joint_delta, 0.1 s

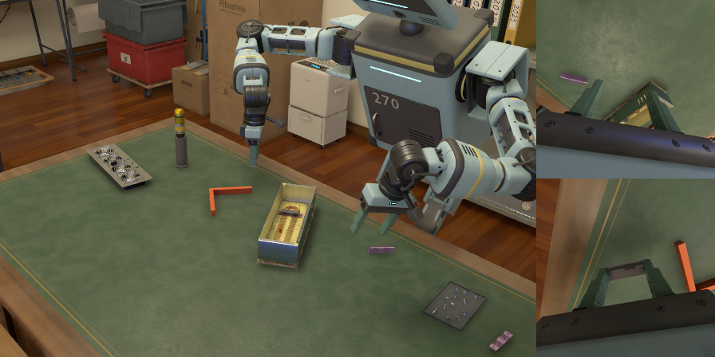R joints 116 71 -112 124 -102 72 -75, 388 -338 73, 0 0 -100, 77 64 0, 52. L joints 91 45 -58 89 85 -89 -81, 567 241 164, 6 -32 -94, 86 -46 21, 66. Torso joints 417. Base. Camera 1550 873 918, -62 -62 -48, -71 70 2

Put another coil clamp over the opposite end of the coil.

R500500500500500500500498 L500499500499500499500500 B500528500
